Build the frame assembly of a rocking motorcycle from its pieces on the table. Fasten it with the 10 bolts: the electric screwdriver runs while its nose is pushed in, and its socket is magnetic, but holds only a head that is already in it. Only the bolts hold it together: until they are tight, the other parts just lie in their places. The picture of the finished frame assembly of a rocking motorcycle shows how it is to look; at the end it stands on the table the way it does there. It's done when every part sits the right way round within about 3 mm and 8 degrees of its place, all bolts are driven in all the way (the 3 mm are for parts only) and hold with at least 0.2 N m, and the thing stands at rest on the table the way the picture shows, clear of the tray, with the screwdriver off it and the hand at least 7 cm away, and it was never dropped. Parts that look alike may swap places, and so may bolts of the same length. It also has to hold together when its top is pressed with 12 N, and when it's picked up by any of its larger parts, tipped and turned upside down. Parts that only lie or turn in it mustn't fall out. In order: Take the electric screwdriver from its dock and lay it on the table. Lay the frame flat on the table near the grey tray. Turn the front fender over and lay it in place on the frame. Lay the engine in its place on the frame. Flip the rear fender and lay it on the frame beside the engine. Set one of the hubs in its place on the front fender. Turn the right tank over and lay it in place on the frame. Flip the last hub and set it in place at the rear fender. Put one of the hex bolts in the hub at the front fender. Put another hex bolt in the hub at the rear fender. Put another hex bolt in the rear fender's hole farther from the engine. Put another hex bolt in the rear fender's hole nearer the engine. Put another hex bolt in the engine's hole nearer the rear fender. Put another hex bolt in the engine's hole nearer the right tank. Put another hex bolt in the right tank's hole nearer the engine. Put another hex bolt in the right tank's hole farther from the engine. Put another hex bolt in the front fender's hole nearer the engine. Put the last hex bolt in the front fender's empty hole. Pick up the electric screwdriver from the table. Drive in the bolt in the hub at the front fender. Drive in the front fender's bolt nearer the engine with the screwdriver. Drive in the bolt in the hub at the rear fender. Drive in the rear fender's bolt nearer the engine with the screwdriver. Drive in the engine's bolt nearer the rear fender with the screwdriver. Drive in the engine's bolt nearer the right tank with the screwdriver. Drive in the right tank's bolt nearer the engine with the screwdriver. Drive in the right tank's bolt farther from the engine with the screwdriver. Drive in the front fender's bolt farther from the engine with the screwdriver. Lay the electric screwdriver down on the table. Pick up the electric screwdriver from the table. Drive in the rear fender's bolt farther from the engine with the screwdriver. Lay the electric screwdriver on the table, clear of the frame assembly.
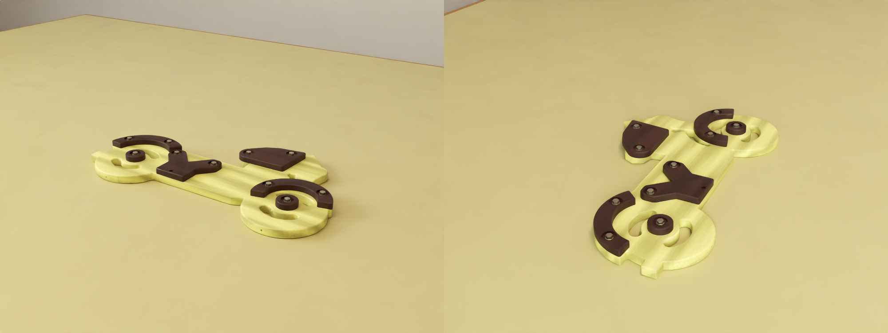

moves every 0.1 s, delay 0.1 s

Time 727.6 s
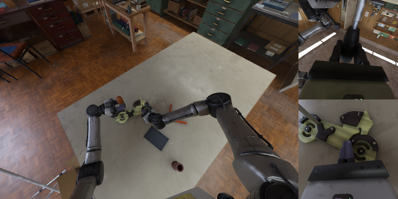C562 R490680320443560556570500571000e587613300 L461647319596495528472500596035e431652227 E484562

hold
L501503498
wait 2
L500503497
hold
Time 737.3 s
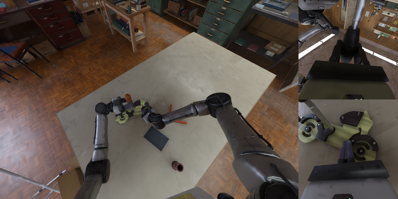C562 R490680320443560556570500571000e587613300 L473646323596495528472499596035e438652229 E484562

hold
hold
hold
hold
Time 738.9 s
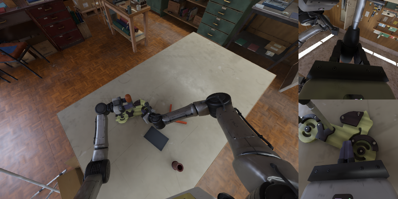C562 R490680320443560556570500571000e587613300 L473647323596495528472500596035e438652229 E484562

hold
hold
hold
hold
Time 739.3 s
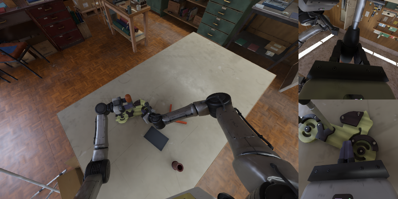C562 R490680320443560556570500571000e587613300 L473647323596495528472500596035e438652229 E484562

hold
hold
hold
hold
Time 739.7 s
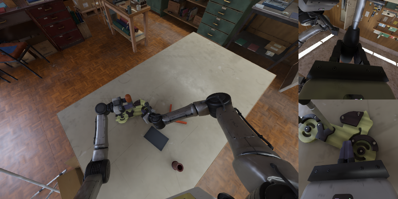C562 R490680320443560556570500571000e587613300 L473647323596495528472500596035e438652229 E484562

hold
L499505497
hold
hold
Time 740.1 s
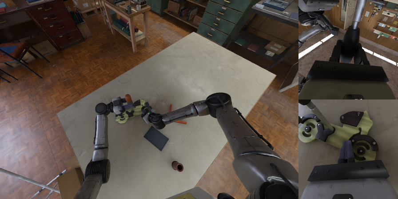C562 R490680320443560556570500571000e587613300 L473647323596494528472500596035e438652229 E484562

L500504498
hold
hold
hold
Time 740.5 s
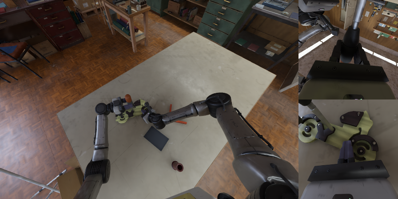C562 R490680320443560556570500571000e587613300 L473647323596495528472500596035e438652229 E484562

hold
hold
hold
L500504498
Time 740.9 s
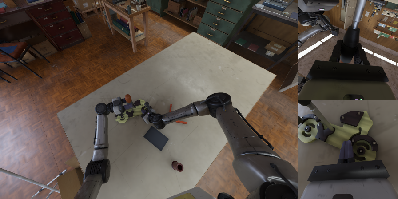C562 R490680320443560556570500571000e587613300 L473647323596495528472500596035e438652229 E484562

hold
L500504498
hold
hold
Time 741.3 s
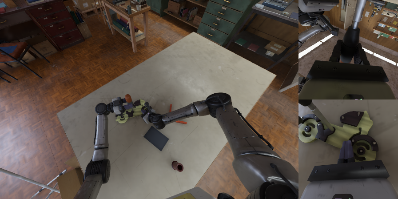C562 R490680320443560556570500571000e587613300 L473647323596495528472500596035e438652229 E484562

hold
hold
hold
hold
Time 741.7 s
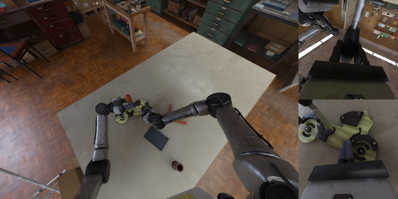C562 R490680320443560556570500571000e587613300 L473647323596495529471500596035e438652229 E484562

hold
hold
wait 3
L500503498
L500500498
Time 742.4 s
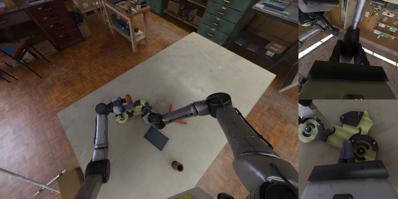C562 R490680320443560556570500571000e587613300 L473647323596495528472500596035e438652229 E484562

L500495499
L500490499
L500484501
L502486510
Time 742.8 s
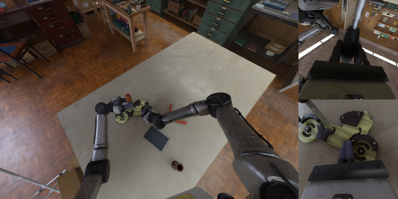C562 R490680320443560556570500571000e587613300 L473644323596496528472500596035e437652230 E484562

L503491521
L504496526
L504501525
L503506515
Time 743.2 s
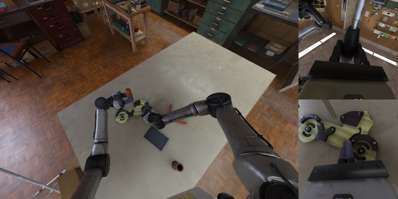C562 R490680320443560556570500571000e587613300 L474641331596495528472500596035e438648237 E484562

L501508504
L500506498
L500503498
hold
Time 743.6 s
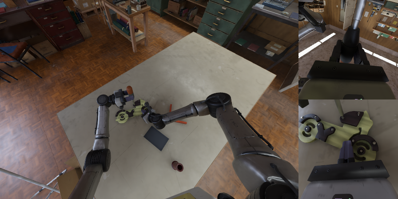C562 R490680320443560556570500571000e587613300 L475643335596496528472500596035e439645241 E484562

hold
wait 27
L501501498
L501503498
L501504499
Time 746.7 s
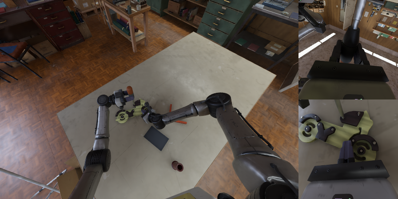C562 R490680320443560556570500571000e587613300 L475644335596496528472500596035e439646241 E484562

L500504499
L500503499
L500503498
hold
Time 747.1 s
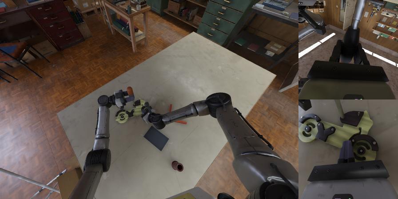C562 R490680320443560556570500571000e587613300 L475645335596495528472500596035e439646241 E484562

L500502498
L499503498
hold
L498503499
